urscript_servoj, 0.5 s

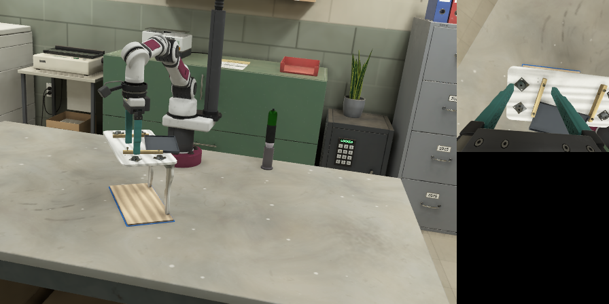R joints -1 52 41 -34 107 -158, 532 6 226, -2 -1 -100, -82 -58 2, 80. Camera 1778 473 669, -94 -15 -32, -19 98 9
servoj([-0.0122, 0.9022, 0.7180, -0.5902, 1.8598, -2.7652])
rq_move(0)

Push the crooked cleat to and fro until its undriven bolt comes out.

servoj([-0.0152, 0.9339, 0.7065, -0.5719, 1.8227, -2.7405])
